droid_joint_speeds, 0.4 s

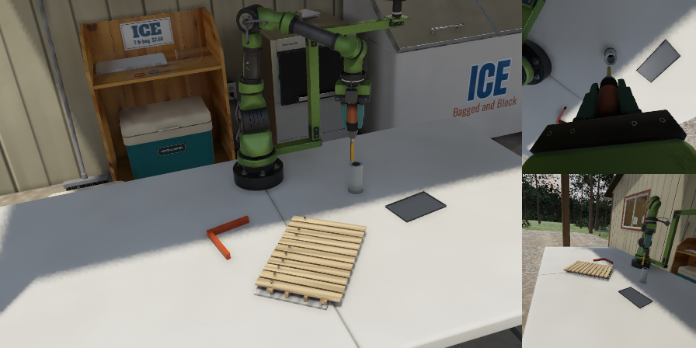R joints 4 -3 52 110 -22 86 53, 210 244 1000, 0 0 -100, 52 85 0, 33. Camera 1477 -346 1622, -85 20 -49, 27 96 -8

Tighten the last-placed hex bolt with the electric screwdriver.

[0.32, -0.16, -0.32, 0.15, 0.13, -0.04, 0.66, 1.00]
